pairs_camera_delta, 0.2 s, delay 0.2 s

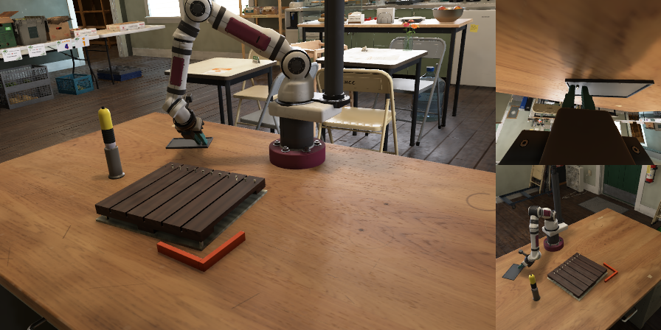R -158 -81 1489, 23 38 90, -96 -5 27, 12. Camera 506, -7 -92 -38

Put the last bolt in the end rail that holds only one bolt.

position x=+1 y=+2 z=+0 rotation rx=+0.1 ry=-0.9 rz=-0.4 grip=-12
